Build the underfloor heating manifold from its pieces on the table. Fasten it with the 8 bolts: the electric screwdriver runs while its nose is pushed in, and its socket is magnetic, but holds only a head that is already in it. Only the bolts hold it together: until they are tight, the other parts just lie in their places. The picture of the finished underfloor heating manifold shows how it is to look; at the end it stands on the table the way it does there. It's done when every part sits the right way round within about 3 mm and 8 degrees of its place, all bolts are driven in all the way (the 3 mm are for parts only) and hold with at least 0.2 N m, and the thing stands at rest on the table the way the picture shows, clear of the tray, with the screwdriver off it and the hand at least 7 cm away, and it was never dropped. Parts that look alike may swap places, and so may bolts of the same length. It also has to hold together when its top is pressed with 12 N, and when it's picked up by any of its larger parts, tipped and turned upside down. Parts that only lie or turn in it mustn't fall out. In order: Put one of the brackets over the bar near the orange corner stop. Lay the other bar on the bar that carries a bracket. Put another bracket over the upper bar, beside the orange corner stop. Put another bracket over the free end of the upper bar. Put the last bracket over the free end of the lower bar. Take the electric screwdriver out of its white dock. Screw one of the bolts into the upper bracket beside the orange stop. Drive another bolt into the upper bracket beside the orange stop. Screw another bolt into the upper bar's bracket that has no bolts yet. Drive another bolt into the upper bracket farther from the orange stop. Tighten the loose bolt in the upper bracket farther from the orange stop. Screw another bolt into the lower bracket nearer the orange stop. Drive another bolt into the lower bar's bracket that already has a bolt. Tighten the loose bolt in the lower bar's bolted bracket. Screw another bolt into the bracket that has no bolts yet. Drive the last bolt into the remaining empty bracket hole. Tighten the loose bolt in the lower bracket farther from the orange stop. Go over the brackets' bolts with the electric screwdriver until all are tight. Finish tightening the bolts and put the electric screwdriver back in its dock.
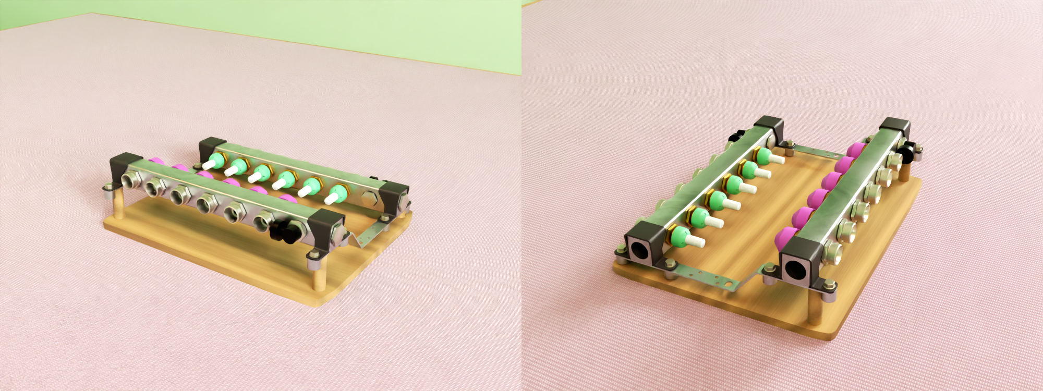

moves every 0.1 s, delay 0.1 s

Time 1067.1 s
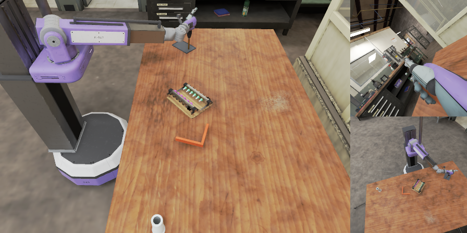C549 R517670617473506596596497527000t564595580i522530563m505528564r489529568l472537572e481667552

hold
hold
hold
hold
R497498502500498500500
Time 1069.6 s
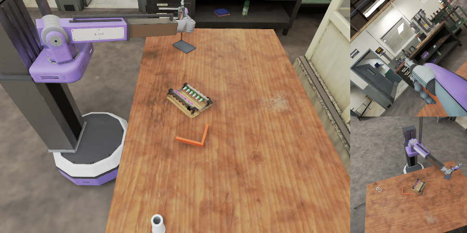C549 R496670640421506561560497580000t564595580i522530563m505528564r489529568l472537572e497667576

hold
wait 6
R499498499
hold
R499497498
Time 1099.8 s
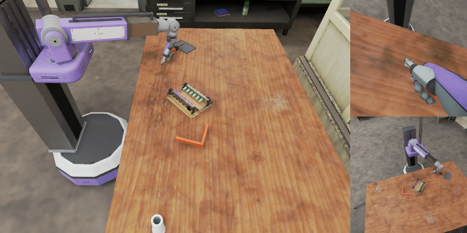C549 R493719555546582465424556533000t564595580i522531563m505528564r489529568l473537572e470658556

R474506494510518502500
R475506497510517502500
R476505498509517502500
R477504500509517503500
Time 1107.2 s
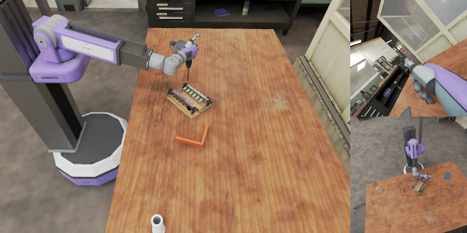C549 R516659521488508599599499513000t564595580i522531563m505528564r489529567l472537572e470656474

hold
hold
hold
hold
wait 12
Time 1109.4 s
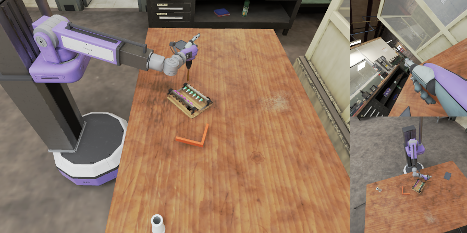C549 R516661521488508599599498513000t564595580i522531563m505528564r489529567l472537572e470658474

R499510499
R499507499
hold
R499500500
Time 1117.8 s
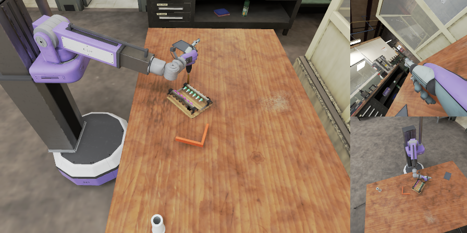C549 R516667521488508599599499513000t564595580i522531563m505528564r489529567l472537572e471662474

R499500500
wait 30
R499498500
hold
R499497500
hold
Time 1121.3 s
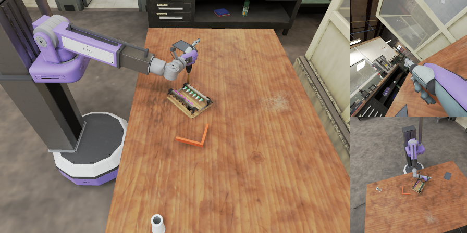C549 R516667521488508599599499513000t564595580i522531563m505528564r489529567l472537572e471662474

R498498500
R498499500
R498500499
R499501499
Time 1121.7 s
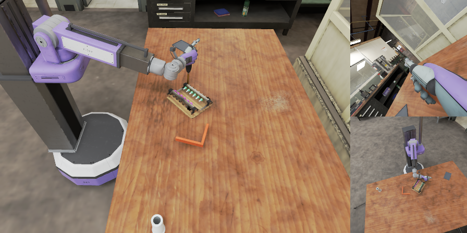C549 R516667522488508599599499513000t564595580i522531563m505528563r489529567l472537572e470663474

hold
hold
hold
hold
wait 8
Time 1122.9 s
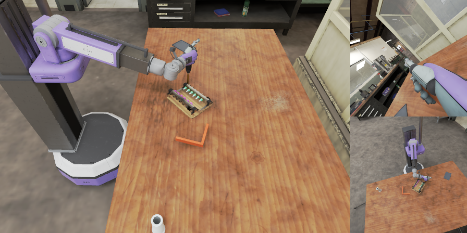C549 R516667521488509599599499513000t564595580i522531563m505528563r489529567l473537572e471663474

hold
hold
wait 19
R499498499
R500497499
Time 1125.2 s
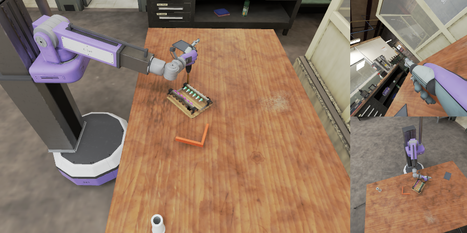C549 R516667521488509599599499513000t564595580i522531563m505528563r489529567l473537572e471663474

hold
hold
hold
R500499499
R500500499
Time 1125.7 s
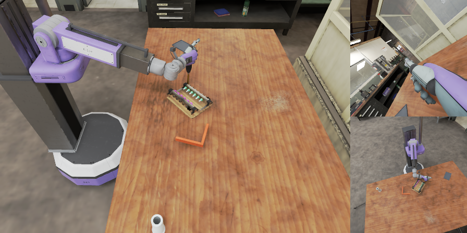C549 R516667521488508599599499513000t564595580i522531563m505528563r489529567l472537572e471663474

hold
hold
hold
hold
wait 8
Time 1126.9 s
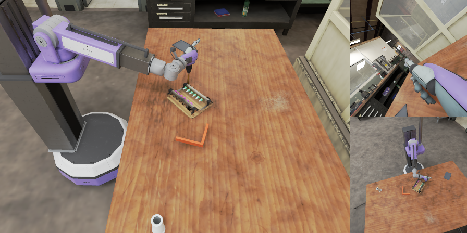C549 R516667521488508599599499513000t564595580i522531562m505528563r489529567l472537572e471663474

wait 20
R499499500
R499498500
hold
R498498500
R498498501
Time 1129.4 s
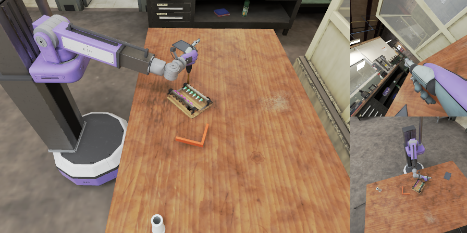C549 R516667521488508599599499513000t564595580i522531563m505528563r489529567l472537572e471663474

hold
R499499500
R499501500
hold
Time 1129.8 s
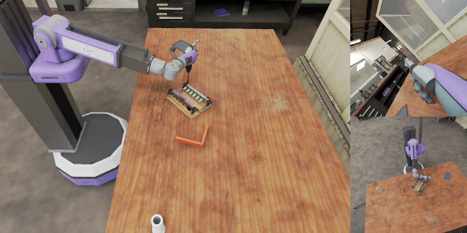C549 R516667522488508599599498513000t564595580i522531563m505528563r489529567l473537572e471663474

hold
hold
hold
hold
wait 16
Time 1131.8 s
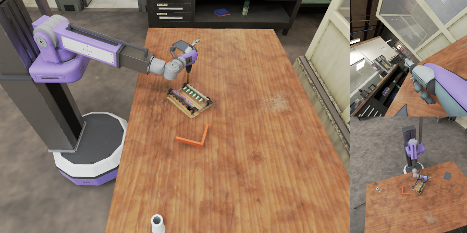C549 R516668522488509599599499513000t564595580i522531562m505528563r489529567l473537572e471663474

hold
hold
hold
hold
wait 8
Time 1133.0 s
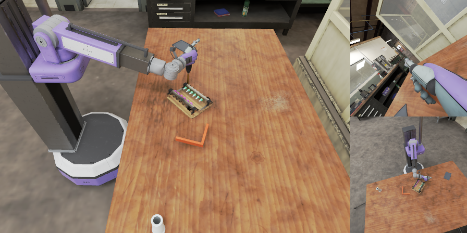C549 R516668522488509599599499513000t564595580i522531562m505528563r489529567l473537572e471663474

R499499499
R500498499
hold
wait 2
R499500500
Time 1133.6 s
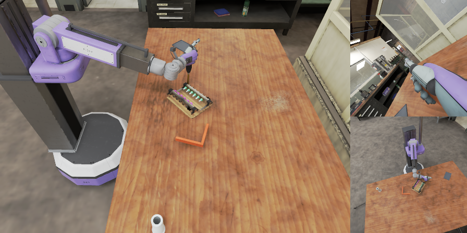C549 R516667522488508599599499513000t564595580i522531563m505528563r489529567l472537572e471663474

hold
R499501500
hold
hold
hold
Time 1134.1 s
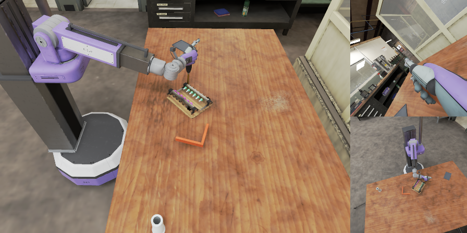C549 R516668522488509599599498513000t564595580i522531562m505528563r489529567l473537572e471663474

hold
hold
hold
hold
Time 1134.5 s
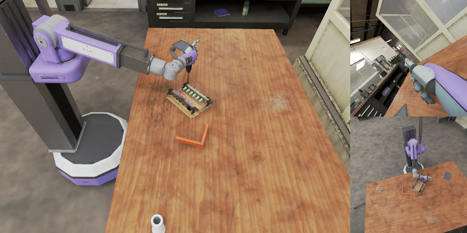C549 R516668522488509599599498513000t564595580i522531562m505528563r489529567l473537572e471663474

hold
hold
hold
hold
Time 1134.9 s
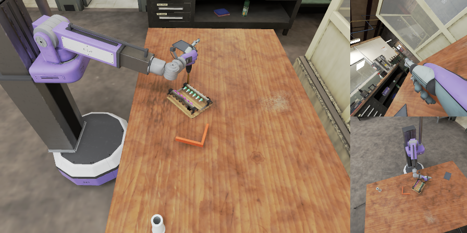C549 R516668522488509599599498513000t565595580i522531563m505528563r489529567l473537572e471663474

hold
hold
hold
hold
hold
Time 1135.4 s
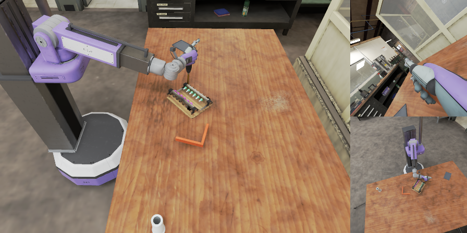C549 R516668522488509599599498513000t565595580i522531563m505528563r489529567l473537572e471663474

hold
hold
hold
hold
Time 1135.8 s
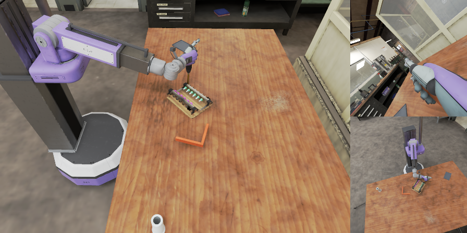C549 R516668522488509599599498513000t565595580i522531563m505528563r489529567l473537572e471663474

hold
hold
hold
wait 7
R500499499
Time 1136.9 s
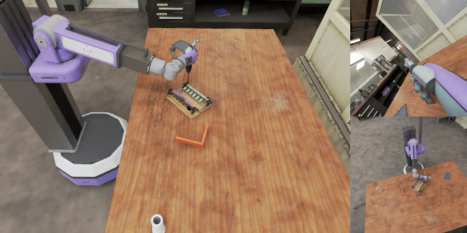C549 R516668522488509599599498513000t565595580i522531563m505528563r489529567l473537572e471663474

R500498499
hold
R499498499
hold
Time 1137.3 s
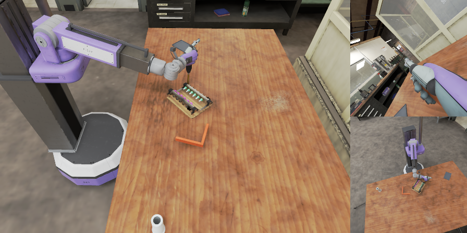C549 R516668521488508599599499513000t565595580i522531563m505528563r489529567l472537572e471663474

hold
hold
R499500500
hold
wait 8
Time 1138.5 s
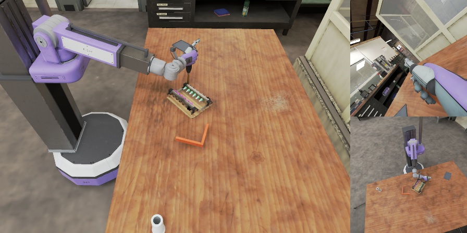C549 R516668521488509599599499513000t565595580i522531563m505528563r489529567l472537572e471663474

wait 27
R499499499
R499500499501500500500
R499501499502500500500
R499503500
R499503500
hold
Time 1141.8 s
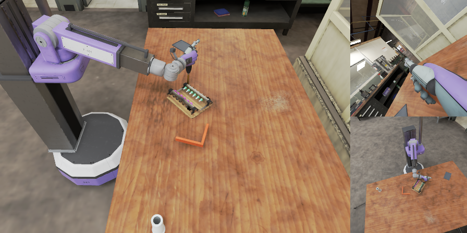C549 R516668521488508599599498513000t565595580i522531563m505528563r489529567l473537572e471664474

R500502500
hold
hold
hold
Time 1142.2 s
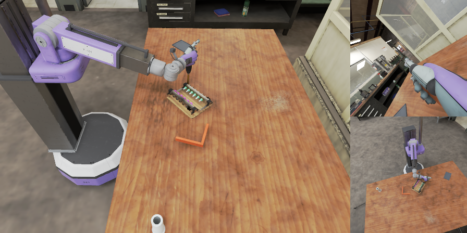C549 R516668521488508599599498513000t565595580i522531563m505528563r489529567l473537573e471664474

hold
R500502500
hold
hold
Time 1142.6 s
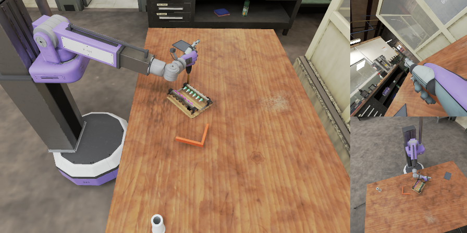C549 R516669521488509599599498513000t565595580i522531563m505528563r489529567l473537573e471664474

R499502500
hold
R500502499
hold
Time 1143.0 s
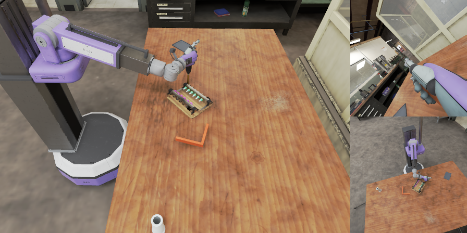C549 R516669521487509599599498513000t565595580i522531563m505528563r489529567l473537573e471664474

hold
hold
hold
hold
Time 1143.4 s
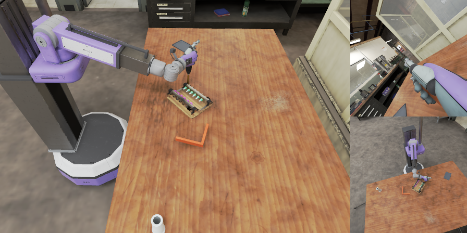C549 R516669521487509599599498513000t565595580i522531563m505528563r489529567l473537573e471664474

hold
hold
R500502500
hold
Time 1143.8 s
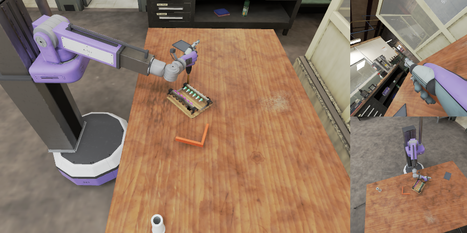C549 R516669521487508599599498513000t565595580i522531563m505528563r489529567l473537573e471664474

hold
hold
hold
hold
